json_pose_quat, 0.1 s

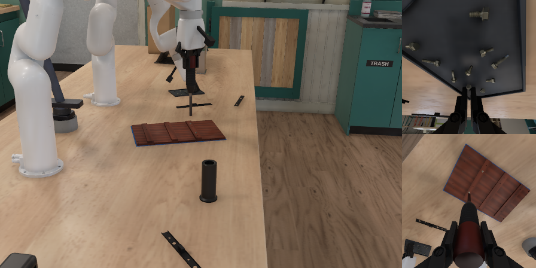R 457 74 252, 1 0 -100, -64 -77 -1, 34. L 427 528 32, 44 -3 -90, 0 100 -3, 5. Camera 629 -1479 593, -8 93 -37, 100 9 2
{"right": {"position": [0.457, 0.074, 0.252], "rotation": [0.004, -0.940, 0.340, -0.006], "gripper": 0.034}, "left": {"position": [0.427, 0.528, 0.032], "rotation": [0.228, -0.003, 0.974, -0.014], "gripper": 0.005}}

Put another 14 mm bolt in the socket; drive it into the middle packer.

{"right": {"position": [0.457, 0.074, 0.253], "gripper": 0.000}, "left": {"position": [0.427, 0.528, 0.031], "rotation": [0.229, -0.003, 0.973, -0.014], "gripper": 0.000}}
